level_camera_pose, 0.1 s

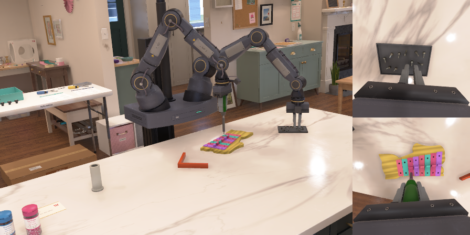R 198 504 1831, 0 100 0, -58 0 -82, 29. L 591 643 1913, -1 100 0, 97 1 -24, 12. Base. Camera 1434, -2 28 96, 100 7 0
R549626708500600500442500418029 L648661728499600500597501476012 B500500500

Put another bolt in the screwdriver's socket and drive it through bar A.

R549626708500600501442501418000
